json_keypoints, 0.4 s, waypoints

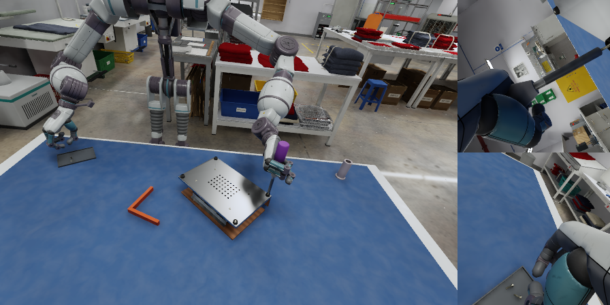R 567 -290 836, 0 0 -100, 88 -48 0, 1, tips 24 43 133, 27 74 136, 8 54 92. L 793 646 1001, 65 76 -3, -76 65 -8, 0, tips 48 -74 129, 29 -47 85, 8 -47 83. Base. Camera 1327 406 1461, -80 2 -60, -5 99 10
{"right": {"points": [566.9, -290.4, 956.2, 558.0, -285.6, 836.2, 576.1, -295.4, 836.2], "thumb": [24.4, 42.9, 133.1], "index": [26.8, 73.8, 135.8], "middle": [8.3, 54.0, 92.5]}, "left": {"points": [714.5, 555.5, 1004.3, 785.2, 652.9, 1000.4, 800.4, 639.9, 1002.0], "thumb": [47.9, -74.3, 129.2], "index": [29.3, -47.1, 85.2], "middle": [7.6, -47.0, 83.2]}, "base": [0.0, 0.0, 0.000]}

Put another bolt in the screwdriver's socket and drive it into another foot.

{"right": {"points": [566.2, -292.0, 956.3, 557.8, -285.6, 836.4, 576.2, -295.5, 836.4], "thumb": [24.4, 42.7, 133.1], "index": [26.8, 73.7, 135.7], "middle": [8.6, 54.2, 91.5]}, "left": {"points": [714.5, 555.4, 1007.6, 785.2, 652.7, 1003.3, 800.3, 639.8, 1005.0], "thumb": [45.2, -77.3, 128.3], "index": [30.4, -57.0, 70.5], "middle": [7.6, -56.9, 73.0]}, "base": [0.0, -0.4, 0.000]}
